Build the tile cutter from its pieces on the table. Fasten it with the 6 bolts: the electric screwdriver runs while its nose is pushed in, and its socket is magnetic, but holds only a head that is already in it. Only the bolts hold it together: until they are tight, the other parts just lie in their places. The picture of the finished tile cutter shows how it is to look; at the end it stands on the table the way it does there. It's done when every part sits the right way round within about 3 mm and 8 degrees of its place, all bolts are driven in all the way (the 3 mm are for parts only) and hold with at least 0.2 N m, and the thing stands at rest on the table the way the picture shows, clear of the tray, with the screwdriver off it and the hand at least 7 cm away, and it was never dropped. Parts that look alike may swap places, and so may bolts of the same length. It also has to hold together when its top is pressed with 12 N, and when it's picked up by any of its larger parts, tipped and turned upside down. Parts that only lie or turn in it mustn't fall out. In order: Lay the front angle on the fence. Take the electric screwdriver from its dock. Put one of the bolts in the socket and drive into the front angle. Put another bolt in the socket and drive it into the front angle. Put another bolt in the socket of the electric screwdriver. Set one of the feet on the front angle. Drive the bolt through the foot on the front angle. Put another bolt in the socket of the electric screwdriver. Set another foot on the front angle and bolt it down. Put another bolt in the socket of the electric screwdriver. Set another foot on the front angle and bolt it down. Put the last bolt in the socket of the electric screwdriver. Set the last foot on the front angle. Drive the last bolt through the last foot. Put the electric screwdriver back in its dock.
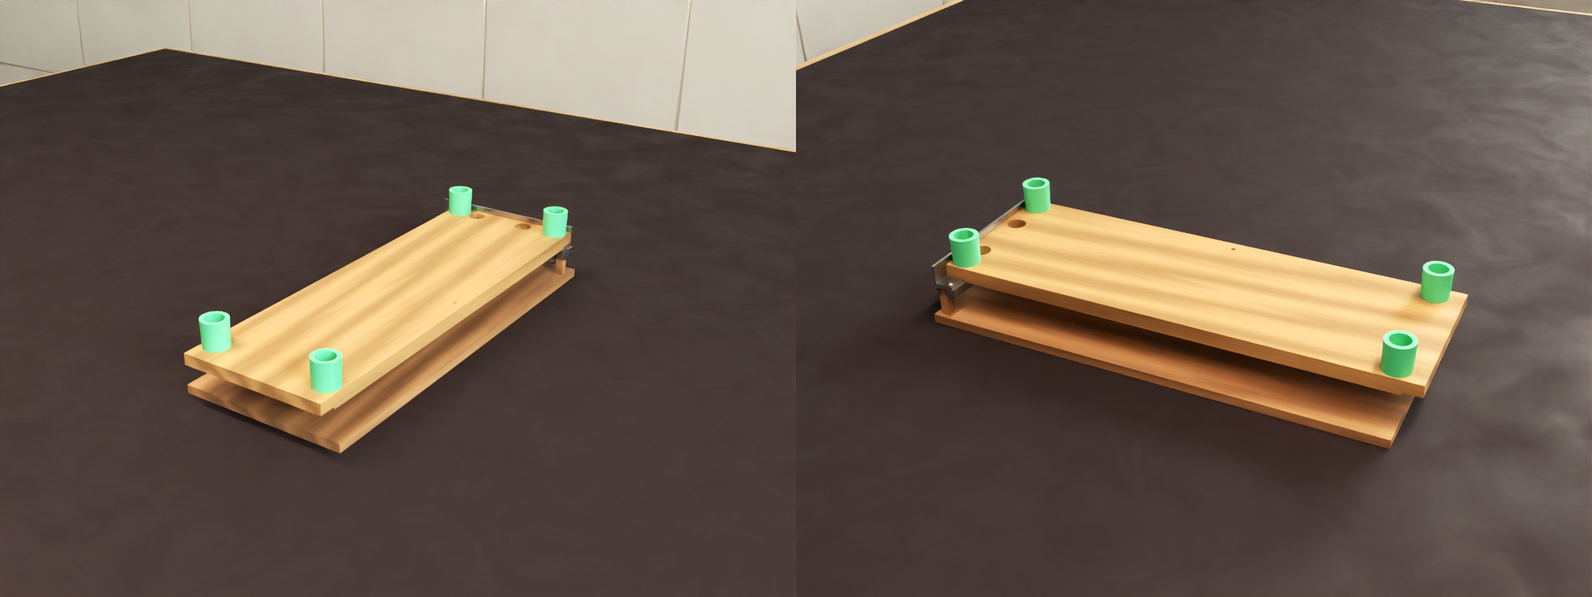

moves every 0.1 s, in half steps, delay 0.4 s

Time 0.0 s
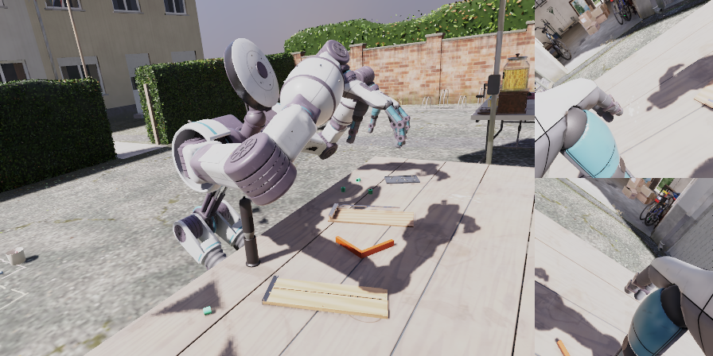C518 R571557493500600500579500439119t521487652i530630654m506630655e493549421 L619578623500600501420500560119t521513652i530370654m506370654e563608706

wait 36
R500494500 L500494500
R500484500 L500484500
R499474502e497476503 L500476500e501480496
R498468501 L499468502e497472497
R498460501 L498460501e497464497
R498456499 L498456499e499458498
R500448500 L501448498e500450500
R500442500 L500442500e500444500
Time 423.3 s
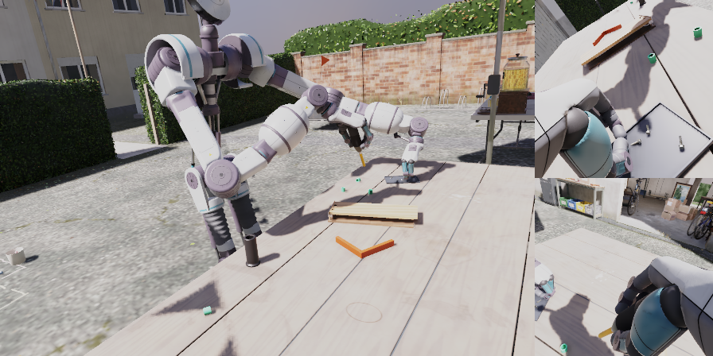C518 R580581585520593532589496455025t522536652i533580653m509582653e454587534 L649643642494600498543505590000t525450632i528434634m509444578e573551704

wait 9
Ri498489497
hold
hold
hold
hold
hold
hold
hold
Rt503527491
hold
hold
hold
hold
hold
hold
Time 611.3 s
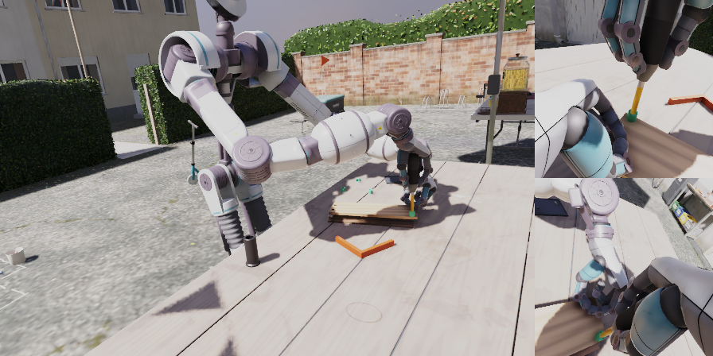C518 R613606533492600496592509538024t523536653i533579653m509582653e483566505 L615635548441577476462500592000t524450632i528433635m509445581e571580675

R499504498
R499504498
hold
R501506498
hold
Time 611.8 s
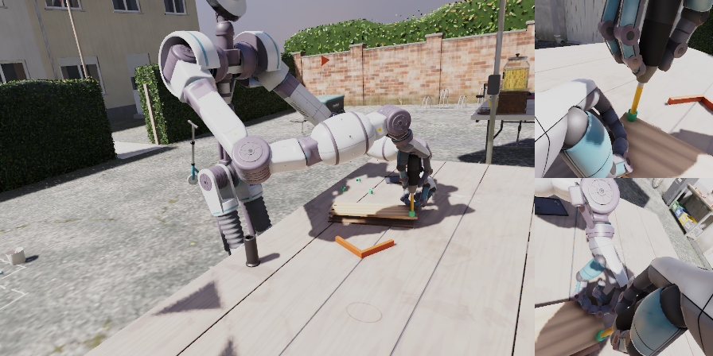C518 R612607533492600496592509538024t523536653i533579653m509582653e483566505 L615636549441577476462500592000t524450632i528433635m509445581e571580675

R501506498
R502506499
R502506501
hold
R499504502
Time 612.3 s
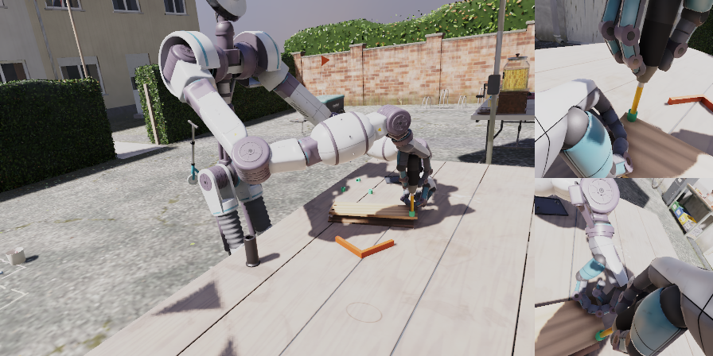C518 R612607533492600496592509538024t523536653i533579653m509582653e483566505 L615635549441577476462500592000t524450632i528433635m509445581e571580675

R498506501
R498506499i498491497
R499506498
hold
R499506498
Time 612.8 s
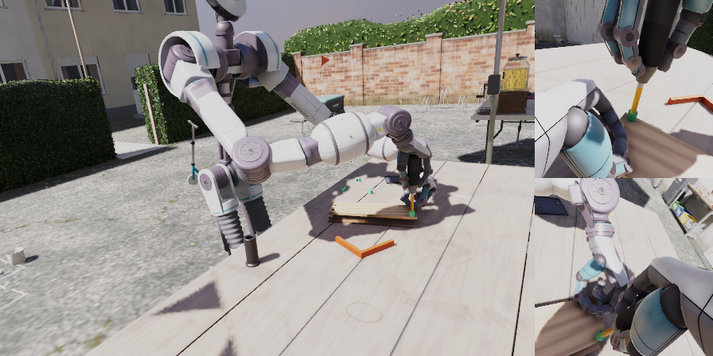C518 R612607533492600496592509538024t523536653i533579653m509582653e483566505 L615635548441577476462500592000t524450632i528433635m509445581e571580675

hold
R501506498
hold
R500506500
hold
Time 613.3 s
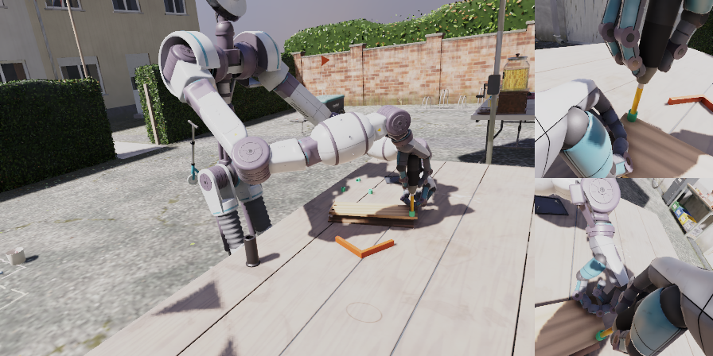C518 R612607533492600496592509538024t523536653i533580653m509582653e483567505 L615635549441577476462500592000t524450632i528433635m509445581e571580675

hold
hold
Re501532534
hold
hold
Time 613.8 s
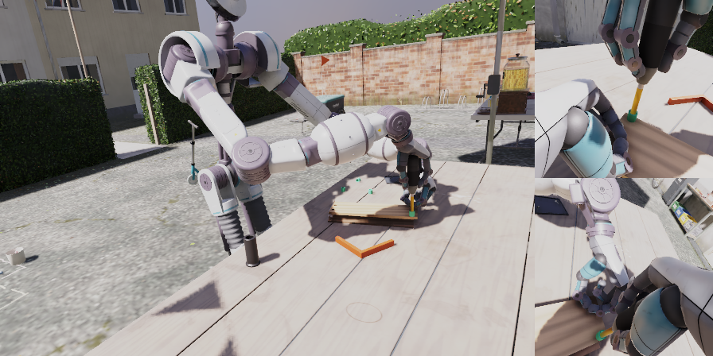C518 R612607533492600496592509538024t523536653i533580653m509582653e483567505 L615635548441577476462500592000t524450632i528433635m509445581e571580675

hold
hold
Rt501526491
hold
hold
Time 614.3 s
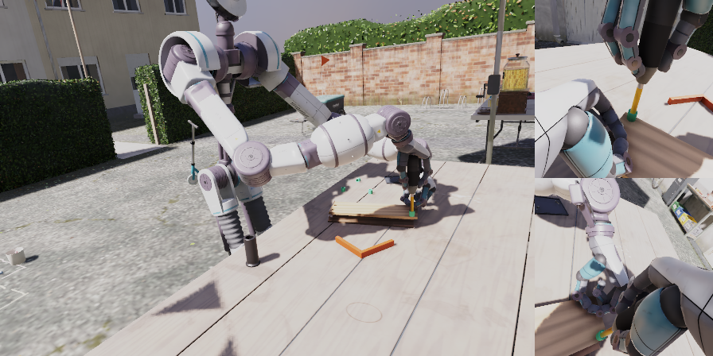C518 R612607533492600496592509538024t523536653i533580653m509582653e483570509 L615635548441577476462500592000t524450632i528433635m509445581e571580675

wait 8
Rt500526491i499491498
hold
hold
hold
hold
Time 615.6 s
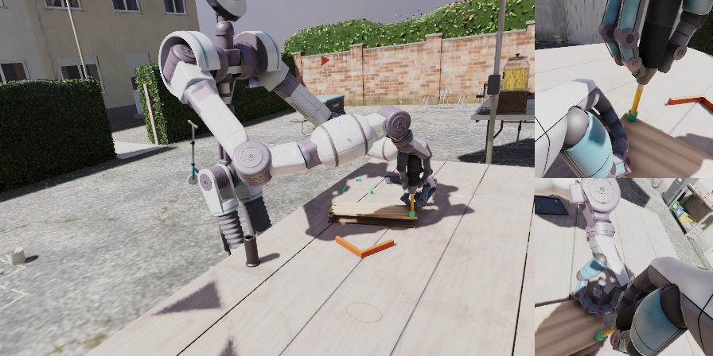C518 R612607533492600496592509538024t523536653i533580653m509582653e483570509 L615635548441577476462500592000t524450632i528433635m509445581e571580675

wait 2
R499510498
R499514496
R499516498
R499516498m499486494
hold
R499516498
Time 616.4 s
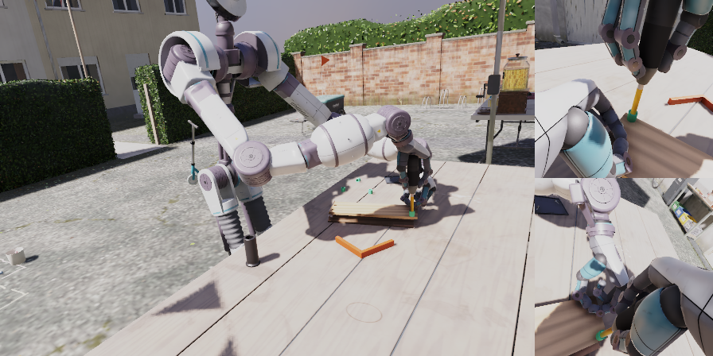C518 R612607533492600496592509538024t523536653i534579653m509582653e483570509 L615635548441577476462500592000t524450632i528433635m509445581e571580675

R499518498
R499518498
hold
R501520498
hold
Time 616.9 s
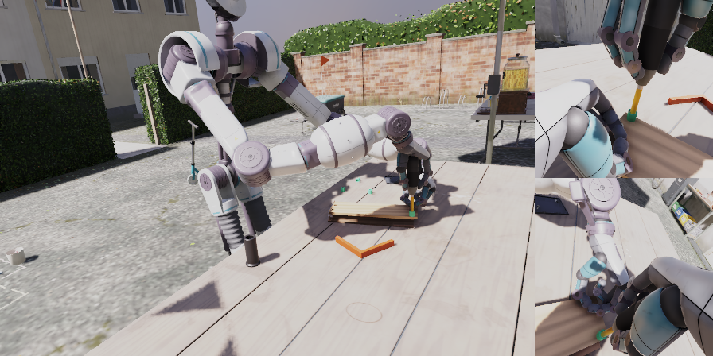C518 R612608533492600496592508538024t523536653i534579653m508582652e483571510 L615635549441577476462500592000t524450632i528433635m509445581e571580675

R499518498t502527490i498491497m500489497
hold
hold
hold
Rt501527491
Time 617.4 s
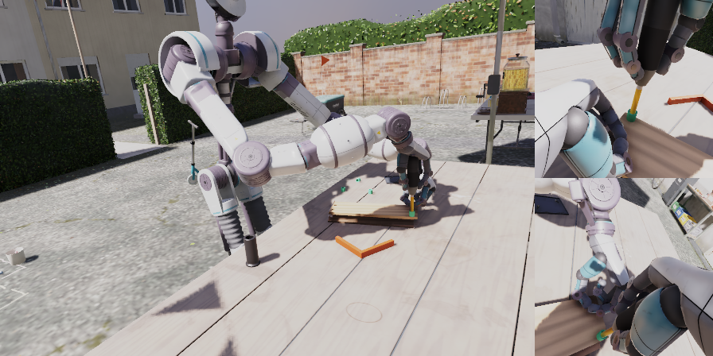C518 R612608533492600496592508538024t523536653i534579653m508582652e483571510 L615635549441577476462500592000t524450632i528433635m509445581e571580675

hold
hold
Rt503527491m500488496e498516516
Rt508528491m499486496
R499518496t505527491
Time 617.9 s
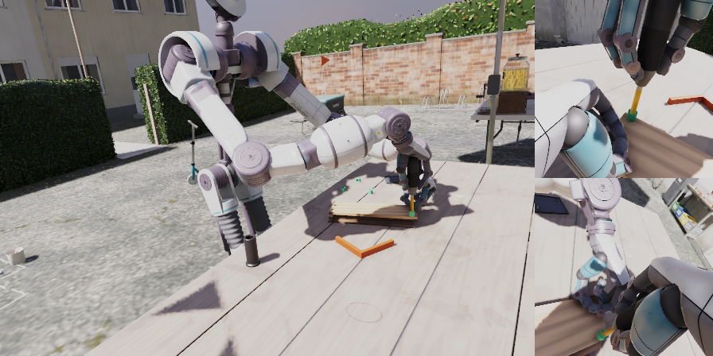C518 R612609533492600496592508538024t523536652i533579653m508582653e483571510 L615635549441577476462500592000t524450632i528433635m509445581e571580675

hold
R499520498m500488496
hold
Rt502527491
hold
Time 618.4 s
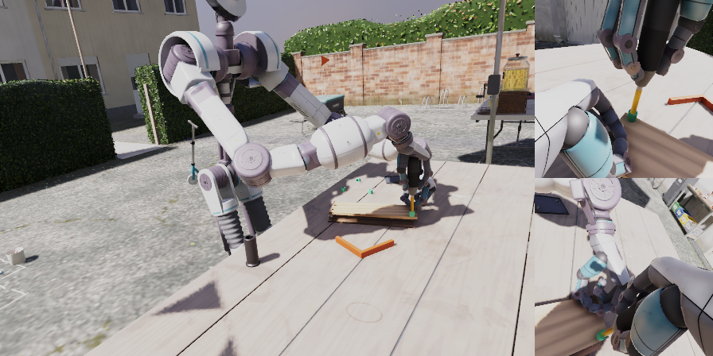C518 R612609533493600496592508538024t523536652i533579653m508582653e483572511 L615635549441577476462500592000t524450632i528433635m509445581e571580675

hold
Rt501527491
hold
R499518498
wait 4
Re497510510
hold
hold
hold
R497520497
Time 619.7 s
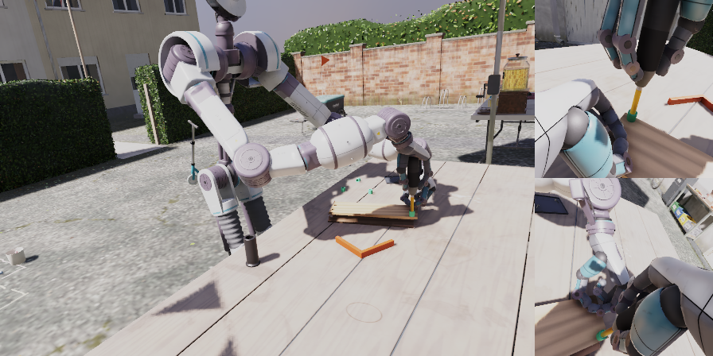C518 R612609533493600496592508538024t523536652i533579653m508582653e483572512 L615635549441577476462500592000t524450632i528433635m509445581e571580675

hold
hold
R499520498
hold
hold
hold
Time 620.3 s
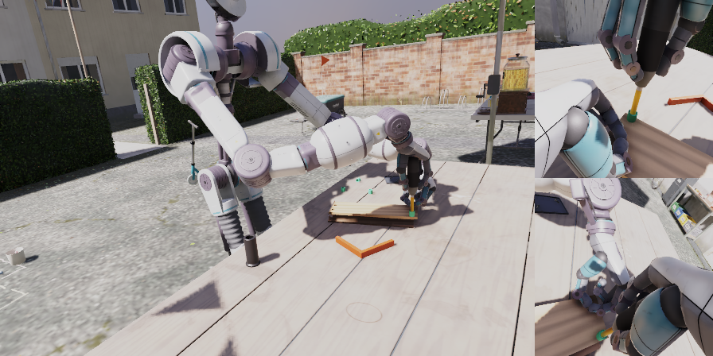C518 R612609533493600496592508538024t523536652i533579653m508582653e483573512 L615635549441577476462500592000t524450632i528433635m509445581e571580675

hold
hold
hold
hold
hold
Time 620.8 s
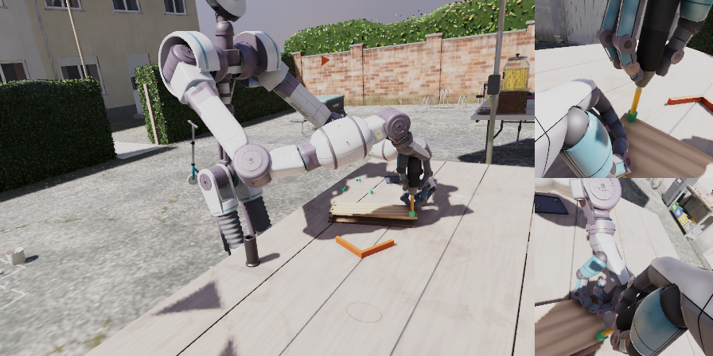C518 R612609533493600496592508538024t523536652i533579653m508582653e483573512 L615635549441577476462500592000t524450632i528433635m509445581e571580675

hold
hold
hold
hold
hold
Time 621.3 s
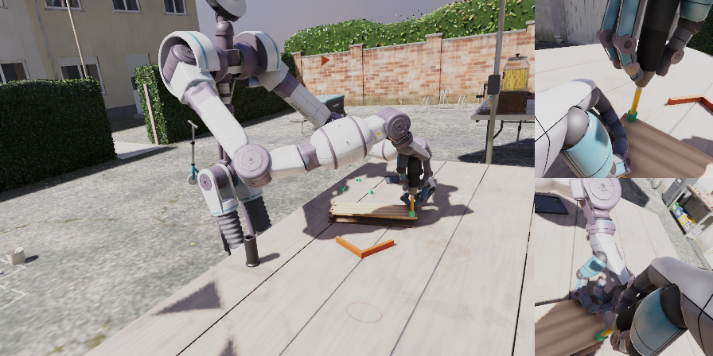C518 R612609533493600496592508538024t523536652i533579653m508582653e483573512 L615635549441577476462500592000t524450632i528433635m509445581e571580675

hold
hold
hold
hold
hold
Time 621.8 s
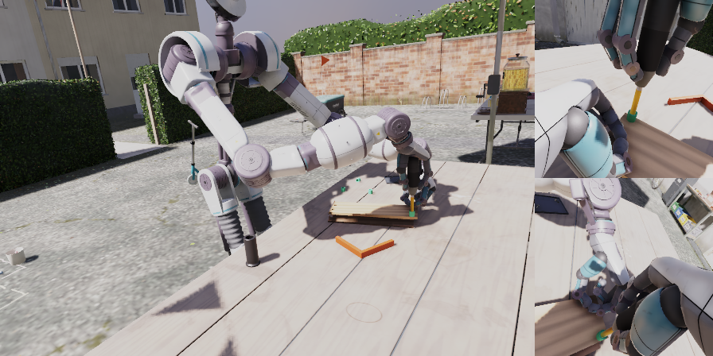C518 R612609533493600496592508538024t523536652i533579653m508582653e483573512 L615635549441577476462500592000t524450632i528433635m509445581e571580675

hold
hold
hold
hold
hold
